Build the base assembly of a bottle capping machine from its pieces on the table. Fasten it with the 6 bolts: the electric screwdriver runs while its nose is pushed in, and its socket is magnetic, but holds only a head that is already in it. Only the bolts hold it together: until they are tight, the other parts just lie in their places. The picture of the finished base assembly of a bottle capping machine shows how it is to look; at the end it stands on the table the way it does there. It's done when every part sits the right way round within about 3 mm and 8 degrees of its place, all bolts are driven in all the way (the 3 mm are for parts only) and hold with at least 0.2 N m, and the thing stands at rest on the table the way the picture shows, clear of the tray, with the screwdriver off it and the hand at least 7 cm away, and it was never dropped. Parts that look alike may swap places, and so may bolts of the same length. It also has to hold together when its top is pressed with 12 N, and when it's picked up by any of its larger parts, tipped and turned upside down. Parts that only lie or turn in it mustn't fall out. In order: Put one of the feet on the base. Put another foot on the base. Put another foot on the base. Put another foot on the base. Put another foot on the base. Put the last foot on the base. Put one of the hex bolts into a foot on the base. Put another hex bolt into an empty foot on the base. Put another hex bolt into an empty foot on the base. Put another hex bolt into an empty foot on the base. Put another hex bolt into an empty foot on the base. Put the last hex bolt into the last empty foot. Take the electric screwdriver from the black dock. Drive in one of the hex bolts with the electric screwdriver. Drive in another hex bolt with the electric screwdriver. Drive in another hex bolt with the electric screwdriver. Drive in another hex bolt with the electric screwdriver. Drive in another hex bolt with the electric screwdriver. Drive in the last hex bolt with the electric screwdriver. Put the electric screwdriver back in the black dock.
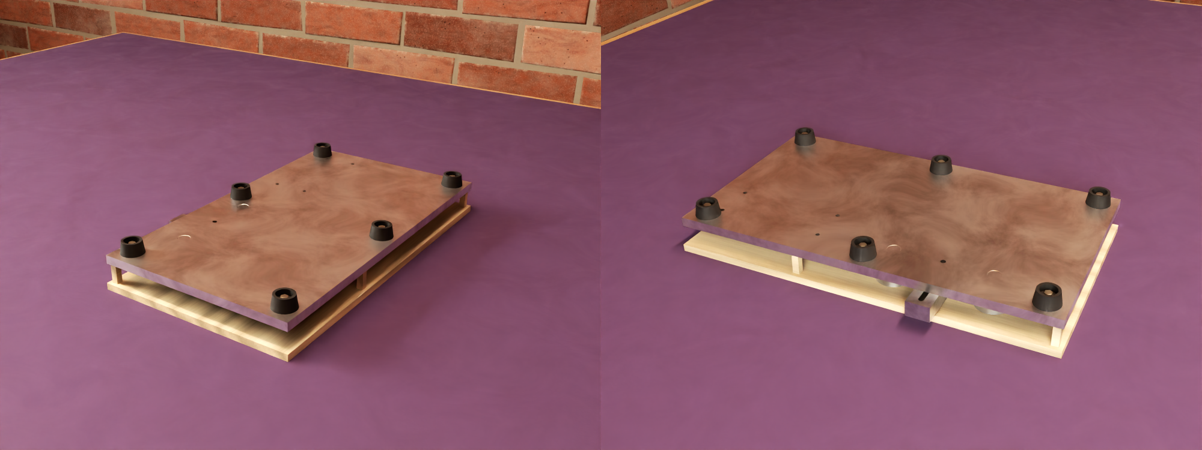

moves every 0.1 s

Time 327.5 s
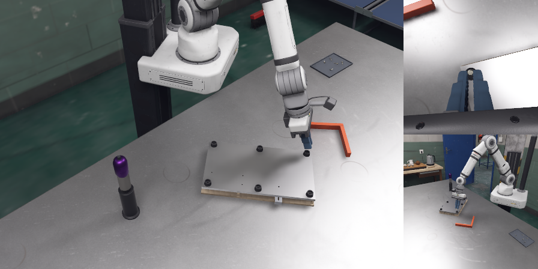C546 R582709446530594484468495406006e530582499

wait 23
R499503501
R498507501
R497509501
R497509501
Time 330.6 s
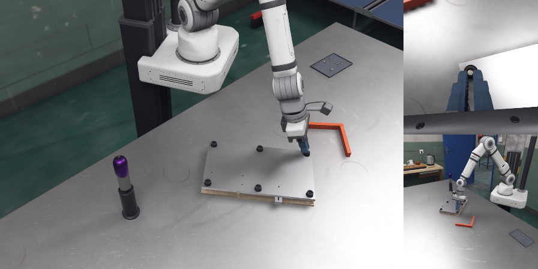C546 R581714447530594484468495406006e531584496

R500500500
hold
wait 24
R500500500501500502500
R500501500
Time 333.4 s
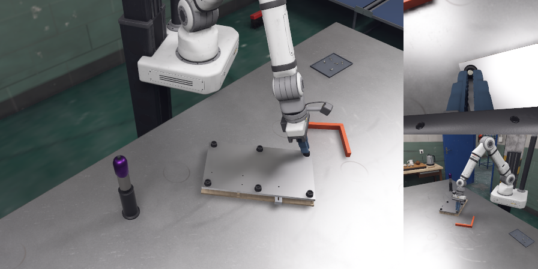C546 R581714447530594485468495406006e531584496

R500502500500500502500
R500502500
R500501500
hold
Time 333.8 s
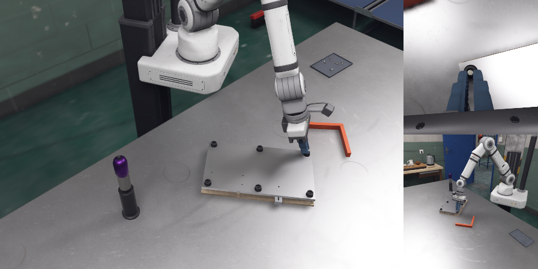C546 R581714447528595485468494406006e532584496

hold
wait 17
R499500500501500499500
R499500500501500498500
R499500500501500497500
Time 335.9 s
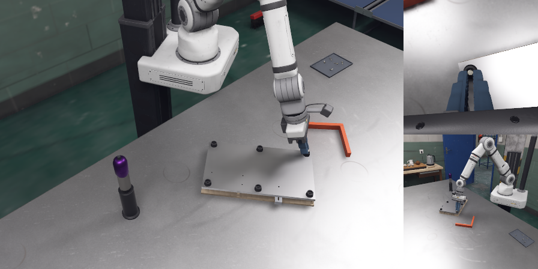C546 R581714447529595486468496405006e531585496

R500501500
R500502500
hold
R500500500500500500514
